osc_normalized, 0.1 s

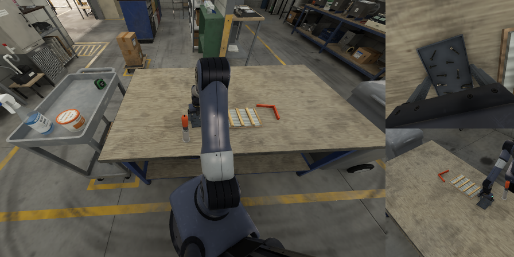R 544 -159 14, -1 0 -100, -24 -97 0, 96. Base. Camera 10 121 688, 55 -25 -80, -42 -91 0

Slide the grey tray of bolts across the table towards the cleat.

[0.000, -0.003, 0.018, 0.000, 0.000, 0.000, -0.45, 0.000, 0.000, 0.000]
